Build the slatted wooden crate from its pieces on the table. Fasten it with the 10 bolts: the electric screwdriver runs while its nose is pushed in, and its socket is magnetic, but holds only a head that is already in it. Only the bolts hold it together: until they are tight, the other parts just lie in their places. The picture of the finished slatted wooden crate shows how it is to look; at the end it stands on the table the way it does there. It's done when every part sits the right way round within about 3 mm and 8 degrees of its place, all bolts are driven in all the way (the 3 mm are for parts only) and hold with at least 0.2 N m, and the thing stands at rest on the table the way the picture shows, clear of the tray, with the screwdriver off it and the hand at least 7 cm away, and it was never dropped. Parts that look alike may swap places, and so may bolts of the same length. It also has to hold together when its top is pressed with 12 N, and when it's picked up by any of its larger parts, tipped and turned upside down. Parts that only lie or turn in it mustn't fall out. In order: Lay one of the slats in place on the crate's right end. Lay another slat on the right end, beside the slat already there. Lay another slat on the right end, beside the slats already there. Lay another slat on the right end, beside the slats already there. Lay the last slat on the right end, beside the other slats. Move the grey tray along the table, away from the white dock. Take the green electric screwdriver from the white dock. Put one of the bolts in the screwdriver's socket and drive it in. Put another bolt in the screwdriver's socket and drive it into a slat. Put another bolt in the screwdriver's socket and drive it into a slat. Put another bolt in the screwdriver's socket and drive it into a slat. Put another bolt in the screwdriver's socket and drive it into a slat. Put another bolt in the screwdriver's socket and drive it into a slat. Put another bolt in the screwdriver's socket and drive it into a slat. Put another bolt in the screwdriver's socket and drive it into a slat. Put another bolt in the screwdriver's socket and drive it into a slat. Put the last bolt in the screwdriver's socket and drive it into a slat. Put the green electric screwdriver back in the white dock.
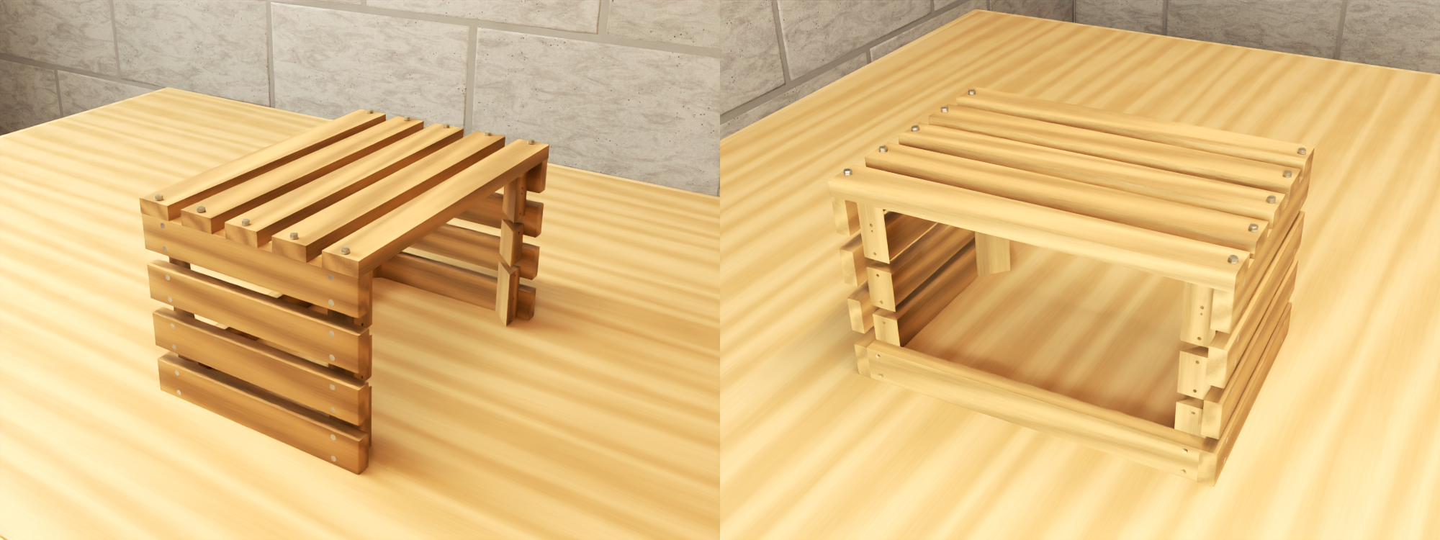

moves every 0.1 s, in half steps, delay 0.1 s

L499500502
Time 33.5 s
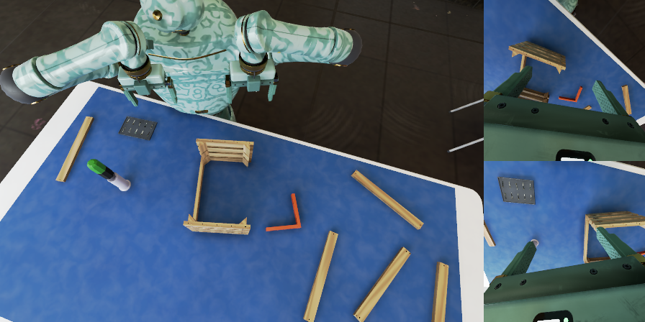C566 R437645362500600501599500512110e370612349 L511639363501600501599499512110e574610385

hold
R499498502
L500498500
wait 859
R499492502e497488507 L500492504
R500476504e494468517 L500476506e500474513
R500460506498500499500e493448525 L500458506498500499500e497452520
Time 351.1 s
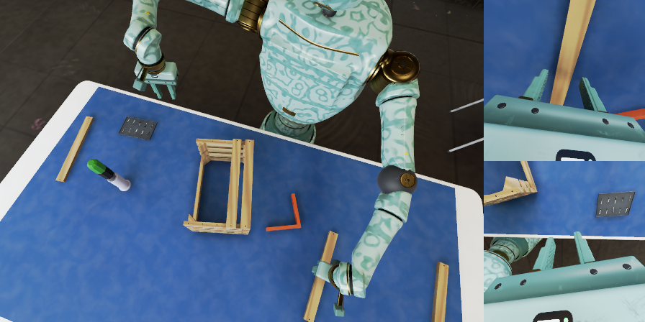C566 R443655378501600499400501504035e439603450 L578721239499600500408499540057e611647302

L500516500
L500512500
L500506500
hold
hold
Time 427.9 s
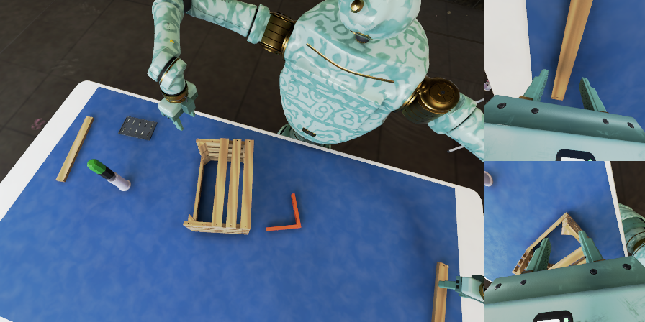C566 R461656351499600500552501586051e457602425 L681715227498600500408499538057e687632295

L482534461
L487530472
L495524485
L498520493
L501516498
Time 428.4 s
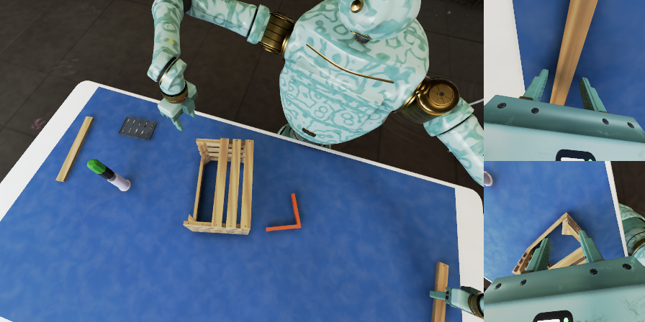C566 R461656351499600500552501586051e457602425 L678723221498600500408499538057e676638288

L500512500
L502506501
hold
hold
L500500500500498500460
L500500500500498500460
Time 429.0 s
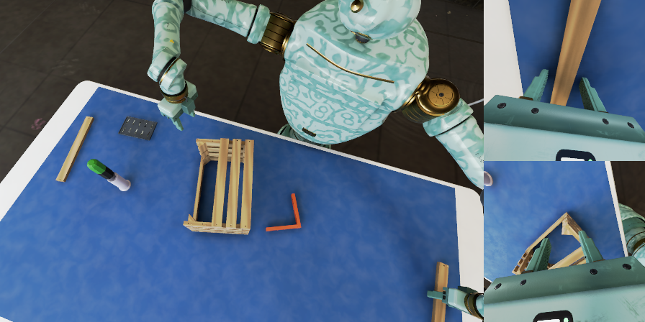C566 R461656351499600500552501586051e457602425 L678725221498600499408499538057e675640288

L499498502500500500460
L499498502500502500490
L502498501500500500490
L502498501500500500490
hold
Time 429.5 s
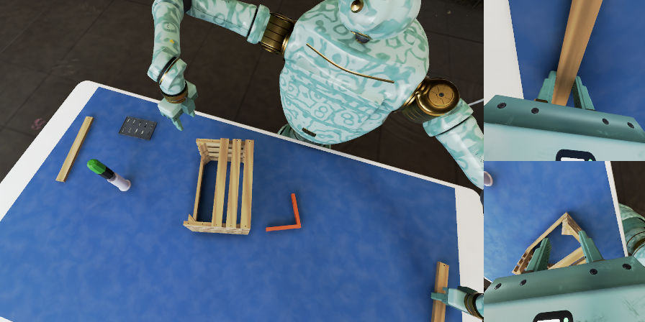C566 R461656351499600500552501586051e457602425 L678725221499600500407499538030e675640288

hold
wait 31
R503498499497498501500 L500494500
R507498494495494502500 L500486500
R511498489490488505500 L497476503
R517498483485484507505 L491466507501500503500
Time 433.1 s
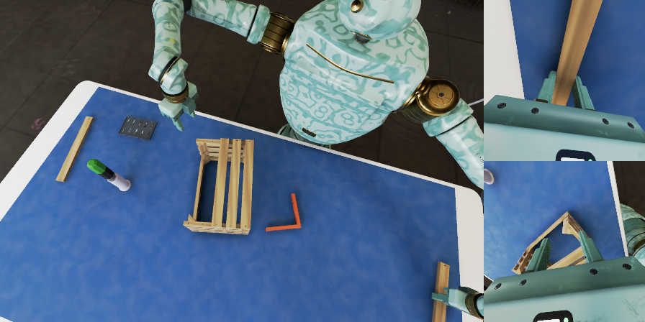C566 R462655350498600497549504587051e457603426 L678723221499600500407499538030e677638289

R521498478479480509500 L473460516504500508500
R522496474477476511497 L456456526506502513500
R525496473476474508500 L437456538508502518500
R527496474476474508500 L421458545511502523500
R527496474474474507500 L414460549512502526500
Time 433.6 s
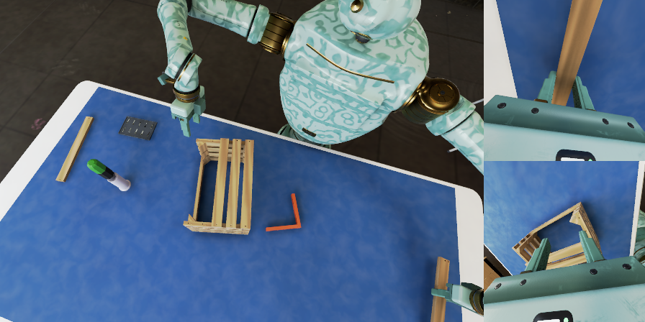C566 R467655344492597479531522592053e457605428 L669713226491600503408490539030e683632292

R526494471474474505500 L410460552512502526500
R528494472475474504500 L410460552512502526500
R529494473473474503504 L411458550512502526500
R531494473472474500500 L411458550512502526500
R531494473472474500500 L410456552512504526500
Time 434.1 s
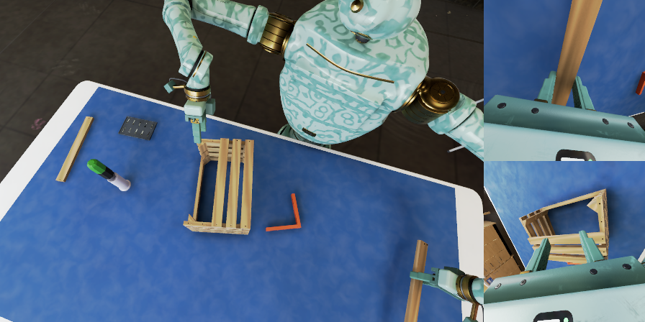C566 R476653336496588453505547588057e456610432 L643702241467593514415464538030e690629298

R529494473473474498497 L410454552514504526500
R531494473474474497500 L408454551514502526500
R531494473474474497500 L408456551512502526500
R531492475474476497500 L410456552512502526500
R532492476474474495500 L410456552514502526500
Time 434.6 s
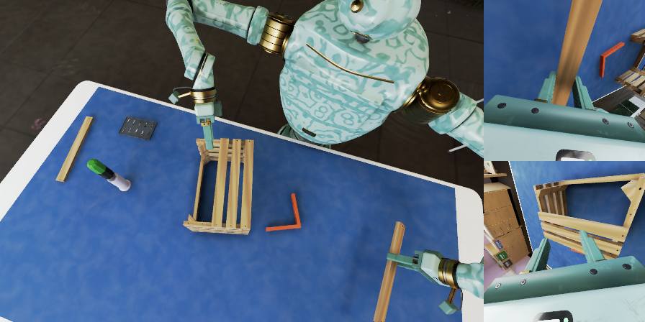C566 R484652329509576435488565575054e456614435 L621691253450583524425445535030e690629298

R534494477475474493500 L412458553514504526500e491496490
R532494476474474490505 L410458552512504526500
R532492478474474488500 L411456550512502526500
R534492478476474489500 L413456551514502525500
R534492478476474489497 L415454551514502525500
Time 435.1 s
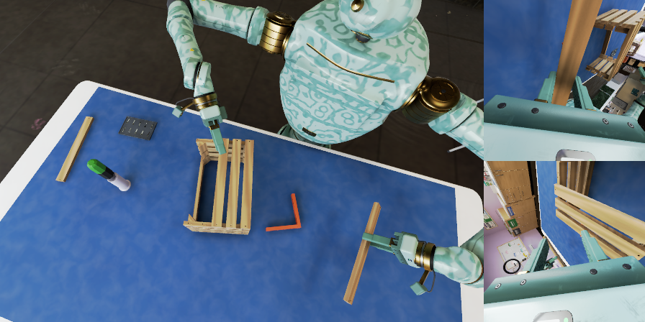C566 R493649323533556424477583551059e455618434 L595679268433565535442424529030e687629295

R534492478477474487500 L413454551512502526500
R531492480478474485500 L413454551512502526500
R533490480478474483500 L413456551514502525500
R534490478478474483500 L414456549514502525500e465510474
R534490478478474483500 L414454547514502526500
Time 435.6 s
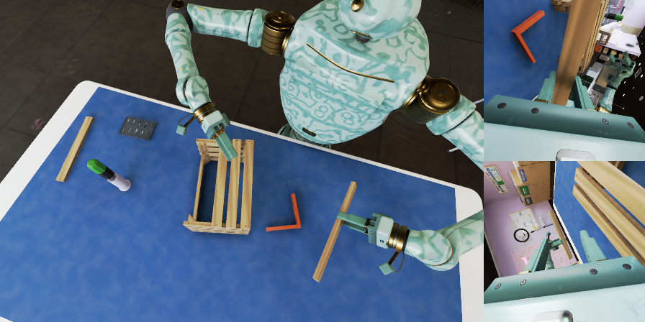C566 R502647317556535425479594527056e454625427 L573667282422544544460410520030e680632290

R534492483479474482500 L416454548514502526500
R534490483480474480500e500540460 L415454550514502525500
R534490483482474480500 L414454549514502525500
R534490483484476481500 L414454549514500525500
R537492482485480482500 L415454550514500525500
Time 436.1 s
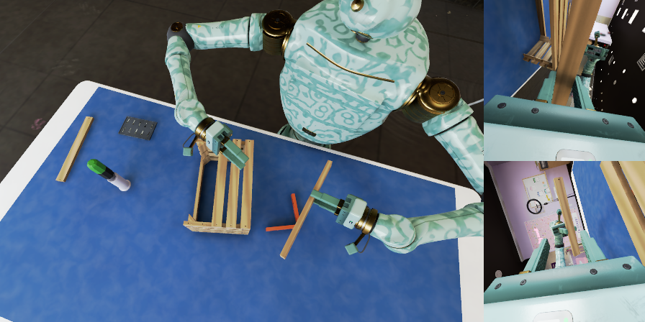C566 R510645312577511437491599507056e454636415 L550655295416521550481402509030e666638283

R537492480490484488500 L422456548513502522500
R537494480495490492500 L432460541512502519500
R533496485496494494500 L448470530509500516500
R524500488 L464480521507500511500
R515500493 L481488512
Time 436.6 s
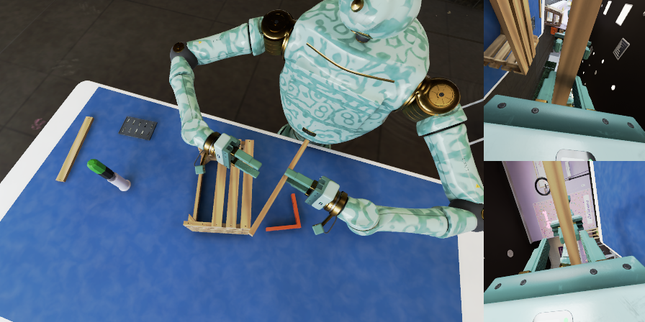C566 R519644307584499446500600499056e456642405 L532645306415501552498400499030e652646280

L494494504501498503500
hold
R499498502
hold
hold
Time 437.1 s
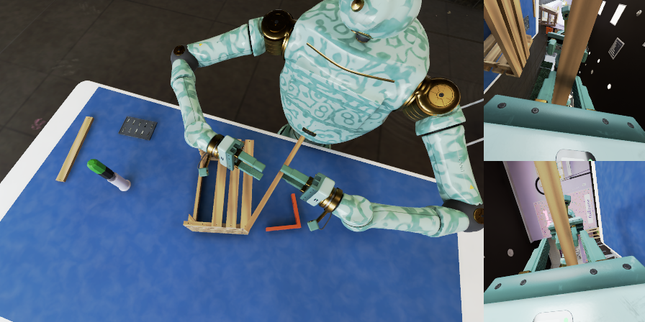C566 R520644306584499446500600499056e456642405 L531644307414499552500400498030e651647280

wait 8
R502498501
R510498497
R518498492
R527498484
R534498478499498502500
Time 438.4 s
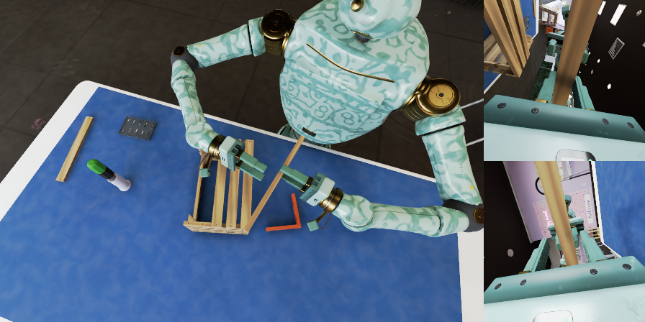C566 R523644305584499446500600499056e457642402 L531644307414499552500400498030e651647280

R534498478
R528500483
R521500491
R512498496
hold
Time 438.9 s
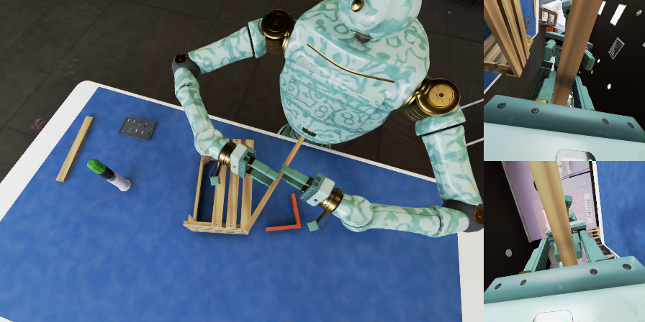C566 R530644300585499447500600498056e458643396 L531644307414499552500400498030e651647280

R502498501
R502498501500500500460
R502498501500500500460
R500500500500500500460
R499500502500500500490
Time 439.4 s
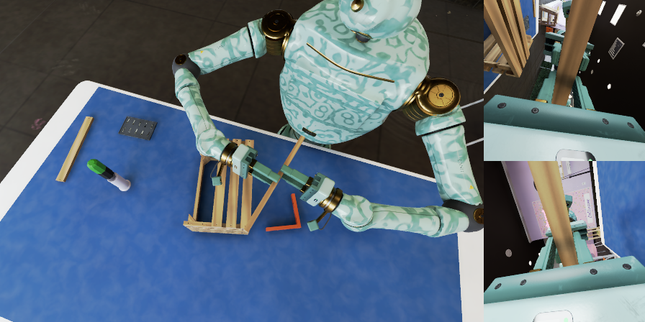C566 R530643300585499447500600498030e459643396 L531644307414499552500400498030e651646280

R499498502500500500490
R499498502500500500490
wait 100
L502498501500500500523
hold
hold
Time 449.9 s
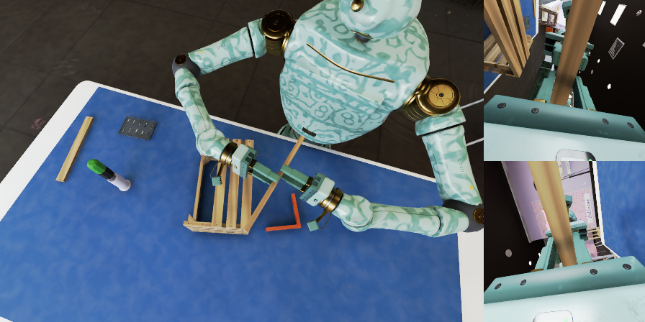C566 R530643300585500447500600499030e458643396 L531644307414499552500400498053e651646280

L499500502
hold
hold
L504498500
L510500495
L519500490
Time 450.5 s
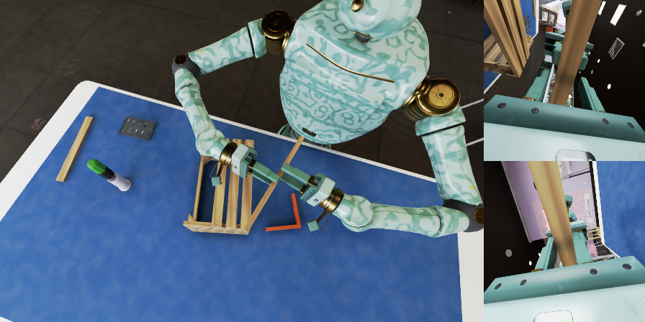C566 R530643300585499447500600499030e458643396 L532645306414499552500400498053e652647280

L530500483
R497500503 L538500478499502497500
R491500507 L547502472495502492500
R485500512500502500500 L550504469490500486500
R478500513501504503500 L552508470487500478500e544444503
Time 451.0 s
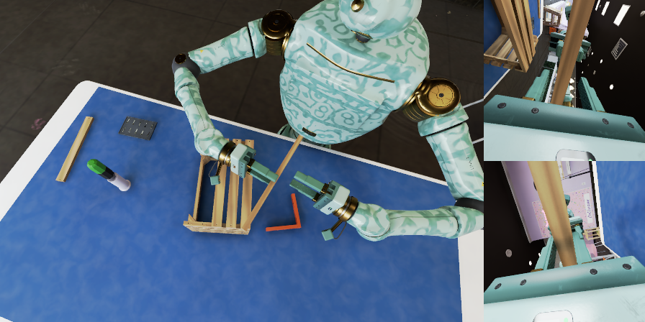C566 R528644301584500446500600499030e458643398 L542645299415506552494400502053e662642282

R474502512502510505500 L551510472484500473500
R473506509505518508500 L552510470481500470500
R475508504508524512500 L554510471480502467500
R477510500510528512500 L554512471480502467500
R477512498512530513500 L554512469480500467500
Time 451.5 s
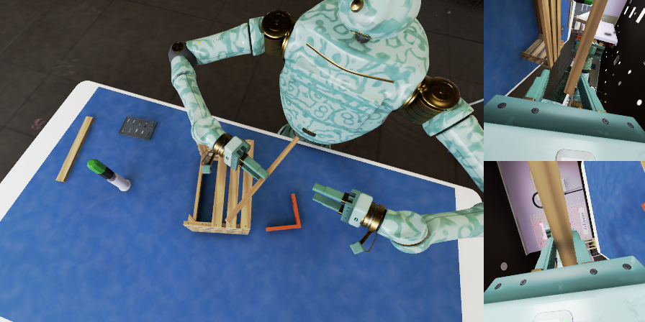C566 R521646302573510432492600506030e455637406 L556649291421537548467407518053e671628284

R477514498514532514500 L554512469480500467500
R477512500516532514500 L556510470478502466500
R477510500517532513500 L556510470478502466500
R477510500515532510500 L555510467480500467500
R476512502517532511500 L555510467480500467500
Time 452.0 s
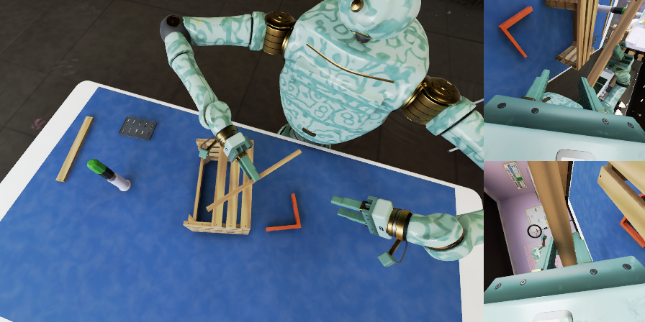C566 R515649302548527417486596522030e455613408 L571652282436567538442426533053e675620286

R474514501517532511500e528394476 L557508468480502467500
R474514501518532509500 L557508468480502467500
R476514502521532508500 L557508468478500466500
R476512502521532508500e536432471 L557508468478500466500
R475512504519534507500e531450475 L557506468480502467500
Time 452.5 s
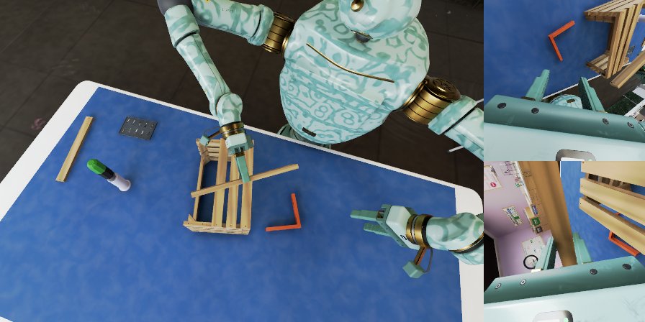C566 R509652302523542412488591540030e461593403 L585654274457587525425450544053e676616287

R476514506519532505500e528462476 L557506468480502467500
R477514504520532503500e526468476 L557504468478500466500e497474503
R479512505521532501500e522476474 L559504467478500466500
R481512506520532499500e520482475 L556504470482502468500
R483512506520532499500e518488475 L547504472484502473500
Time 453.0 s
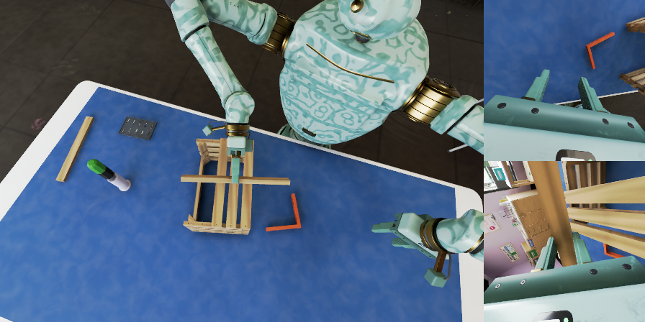C566 R501656303493559420503581559030e469583396 L602656264487599507415485550053e676609289

R481512506520532497500e513496477 L534502478487502478500
R481512506520532497500e508500478 L522500487491502484500
R480512508519530494500e504506478 L513500494495500492500
R482510508517530494500e501510481
R481510510517532494500e499516480
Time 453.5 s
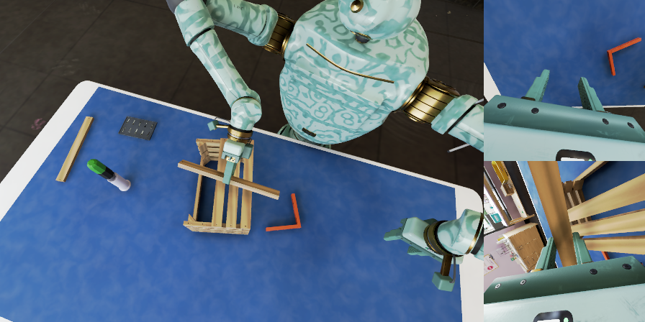C566 R495660304474573437525568569030e471583390 L608656260498600499414499551053e676608289

R481512510517532494500e496520482
R482510508516532491500e494522481
R482510508517532489500
R481510510517532489500
R483512511515532488500
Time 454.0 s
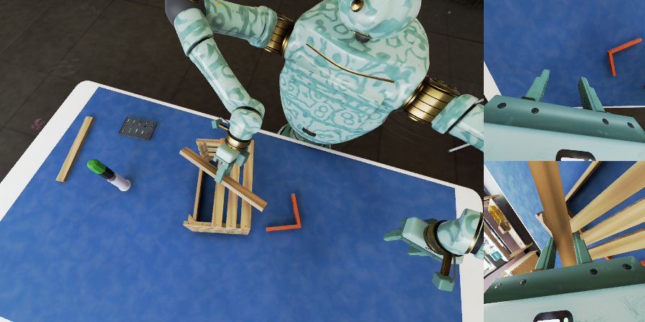C566 R490663307465584459551554567030e471586385 L608656260498600499414499551053e676608289

R484510509513532488500
R482508508513532488500e505506487
R484508509512530485500e493520489
R486510510512532485500
R486510510510532485500
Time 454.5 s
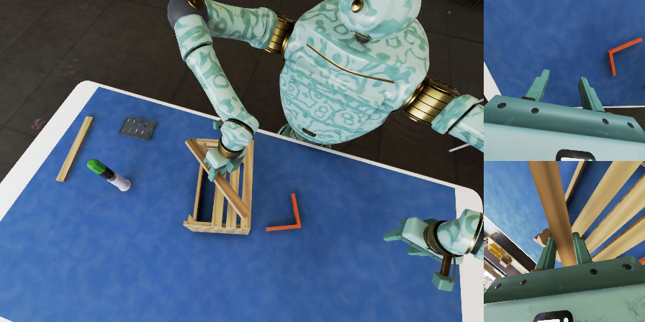C566 R485666309468592480575538553030e472588382 L608656260498600499414499551053e676607289

R486510508510532485500
R485508507508532484500
R486508508507532481500e492518499
R486508508507532481500e482530502
R486508508506532483500
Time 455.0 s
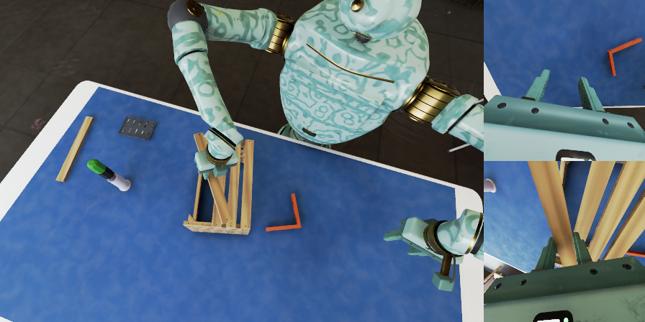C566 R480669311480598495593521530030e470592380 L608656260498600500414499551053e676608289

R487506506504530482500
R489510507503532482500e487522506
R490510505500530483500e481530510
R490516505501526485500
R492518504500520487500
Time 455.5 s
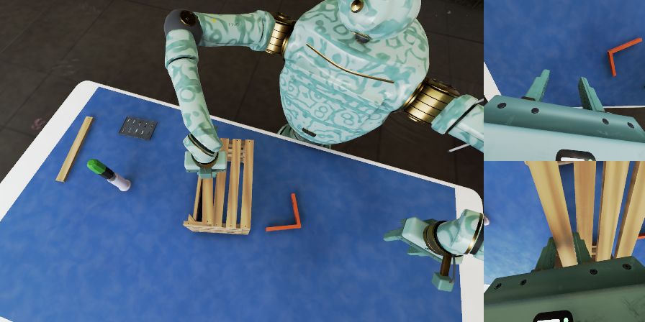C566 R477673312495600501600505503030e467598382 L608656260498600499414499551053e676608289

R497524503501512492500
R497526501500506496500
R498522499
R500512500
R501504503
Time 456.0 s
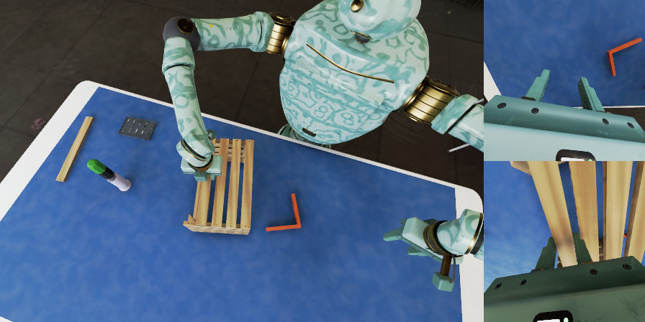C566 R476679313500600502600500497030e465602381 L608656260498600499414499551053e676608289

hold
hold
hold
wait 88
R501502498
R501508498498502499500
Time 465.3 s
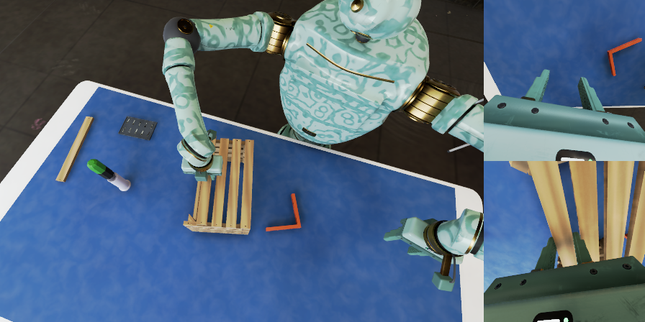C566 R476679313499600502600501497030e465602381 L608656260498600499414499551053e676608289

R501514498
R500514500
R500512500
R500510500
hold
